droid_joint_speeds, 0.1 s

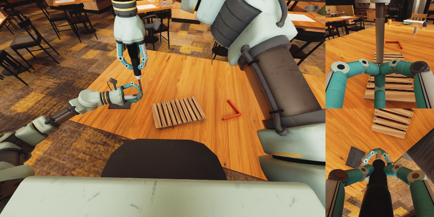R joints 111 -6 -83 67 -117 126 34, 474 111 361, 1 2 -100, -100 4 -1, 22, tips 0 -20 146, 14 8 146, -18 11 146. L joints 35 57 -49 113 -53 33 -143, 477 113 205, 31 -95 -9, -81 -31 50, 0, tips 0 7 133, 6 -5 133, -8 -4 133. Torso joints 333. Base. Camera 99 4 598, 58 1 -81, 2 -100 0

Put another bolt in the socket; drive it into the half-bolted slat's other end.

[0.00, 0.00, 0.00, 0.00, 0.00, 0.00, 0.00, 0.95, 0.000, 0.000, 0.000, 0.000, 0.000, 0.000, 0.000, 0.000, 0.000, -0.08, -0.03, 0.03, -0.04, 0.01, 0.03, -0.10, 1.00, 0.000, 0.000, 0.000, 0.000, 0.000, 0.000, 0.000, 0.000, 0.000, 0.000, 0.000, 0.000, 0.00]
